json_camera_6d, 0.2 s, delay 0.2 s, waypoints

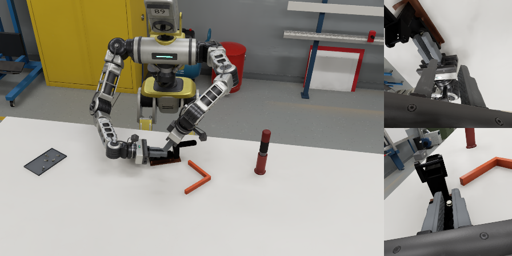R -119 104 1561, 97 7 24, 16 58 -80, 13. L -92 70 1444, -48 58 66, -40 53 -75, 32. Base. Camera 1055, 2 -81 -59
{"right": {"position": [-0.119, 0.104, 1.561], "rotation": [0.195, -0.808, -0.556, 0.156, 0.585, -0.796], "gripper": 0.013}, "left": {"position": [-0.092, 0.070, 1.444], "rotation": [0.783, 0.621, 0.026, -0.397, 0.532, -0.748], "gripper": 0.032}, "base": [0.000, 0.000, 0.000]}

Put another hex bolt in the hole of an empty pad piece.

{"right": {"position": [-0.120, 0.100, 1.558], "rotation": [0.194, -0.808, -0.557, 0.152, 0.585, -0.796], "gripper": 0.013}, "left": {"position": [-0.093, 0.070, 1.444], "rotation": [0.779, 0.626, 0.016, -0.408, 0.527, -0.746], "gripper": 0.032}, "base": [0.000, 0.000, 0.000]}
